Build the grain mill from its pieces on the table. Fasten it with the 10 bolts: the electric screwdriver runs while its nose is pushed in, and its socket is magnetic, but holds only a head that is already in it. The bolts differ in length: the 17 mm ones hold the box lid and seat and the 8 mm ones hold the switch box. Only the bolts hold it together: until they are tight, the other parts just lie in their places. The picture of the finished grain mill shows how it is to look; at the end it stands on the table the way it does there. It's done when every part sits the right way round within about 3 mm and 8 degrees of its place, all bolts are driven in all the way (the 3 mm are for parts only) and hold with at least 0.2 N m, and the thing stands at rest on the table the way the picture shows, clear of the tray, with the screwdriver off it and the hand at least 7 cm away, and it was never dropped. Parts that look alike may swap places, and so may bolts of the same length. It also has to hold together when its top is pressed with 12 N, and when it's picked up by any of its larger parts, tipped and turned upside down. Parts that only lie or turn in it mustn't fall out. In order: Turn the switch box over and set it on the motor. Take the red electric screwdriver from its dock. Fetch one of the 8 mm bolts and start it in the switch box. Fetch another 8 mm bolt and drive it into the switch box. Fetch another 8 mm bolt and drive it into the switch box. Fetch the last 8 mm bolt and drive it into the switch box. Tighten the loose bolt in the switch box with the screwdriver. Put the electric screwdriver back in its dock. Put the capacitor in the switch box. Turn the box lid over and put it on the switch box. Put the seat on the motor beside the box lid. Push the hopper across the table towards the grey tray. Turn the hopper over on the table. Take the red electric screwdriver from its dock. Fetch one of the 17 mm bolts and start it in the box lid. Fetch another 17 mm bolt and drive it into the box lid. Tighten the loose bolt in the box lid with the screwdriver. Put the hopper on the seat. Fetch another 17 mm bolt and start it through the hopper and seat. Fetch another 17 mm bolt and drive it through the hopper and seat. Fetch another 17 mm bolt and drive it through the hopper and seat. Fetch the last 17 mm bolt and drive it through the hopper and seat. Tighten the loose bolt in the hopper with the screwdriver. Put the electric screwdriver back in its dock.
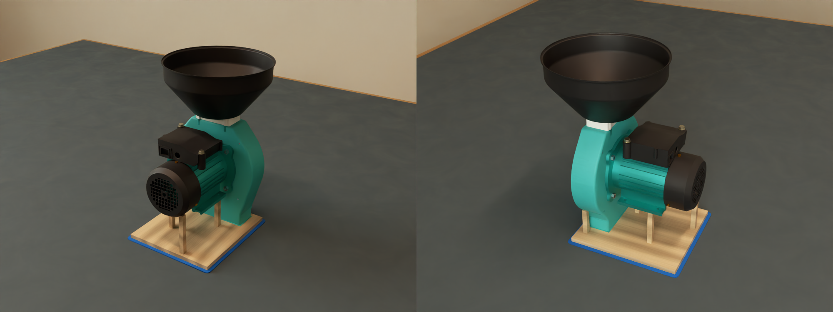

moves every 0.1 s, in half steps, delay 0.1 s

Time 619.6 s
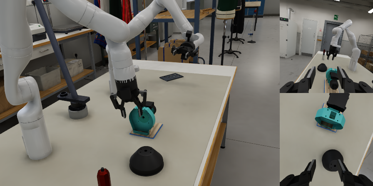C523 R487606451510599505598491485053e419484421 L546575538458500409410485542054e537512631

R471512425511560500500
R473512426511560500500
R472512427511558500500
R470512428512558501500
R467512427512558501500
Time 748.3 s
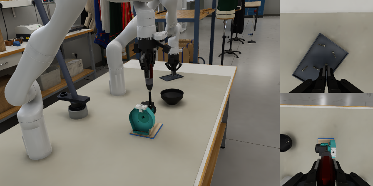C523 R506579489501600500459500409030e450497433 L554641662500600499589499455002e538509606

hold
hold
hold
hold
R500506500
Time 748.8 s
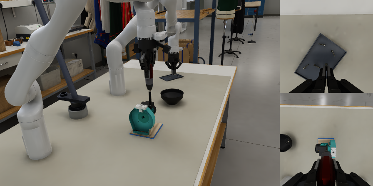C523 R506580489501600500459500409030e450497433 L554639662500600500589500455002e537508606

R500498500
R500492500
hold
hold
hold
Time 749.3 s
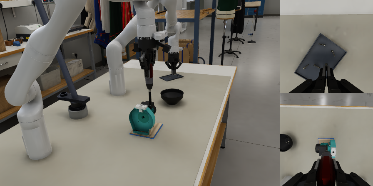C523 R506579489500600500459500409030e450497433 L554639662500600500589500455002e538509606

hold
hold
hold
L502496499
L501484497500502500500
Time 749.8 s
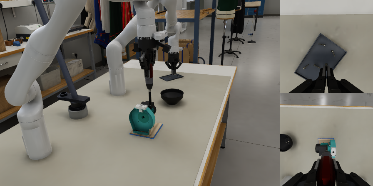C523 R506579489500600500459500409030e450497433 L554639662500600500589500455002e538509606

L500470491499506503500
L498466470496520506500
L494470448492534510500
L492480429487546515500e489490472
L493486422483552516500
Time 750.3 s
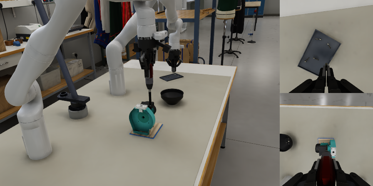C523 R506579489500600500459500409030e450497433 L553632656496600497582501443002e534504602

L493490416481554515500
L492490414480554514500
L494488413476554511500
L494488413474554512500
L495488417474552510500e501502493
